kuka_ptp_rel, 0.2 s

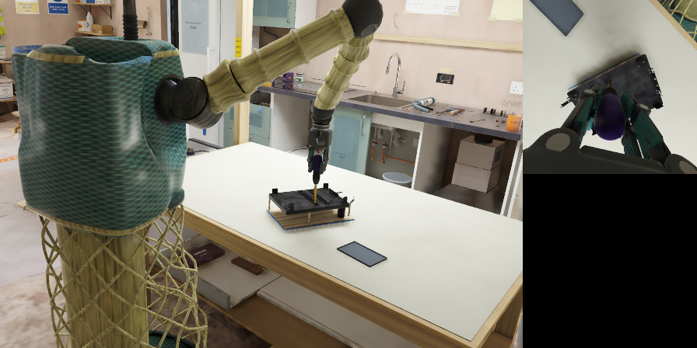R joints 153 52 -2 124 105 45 33, 547 -449 235, 1 1 -100, -7 100 1, 32. Torso joints 741. Base. Camera -1062 -978 800, 85 40 -34, 44 -90 4

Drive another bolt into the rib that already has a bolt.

PTP_REL {A1 0.02, A2 -0.16, A3 0.47, A4 -0.22, A5 0.55, A6 0.38, A7 -0.21}
GRIP(0.2)
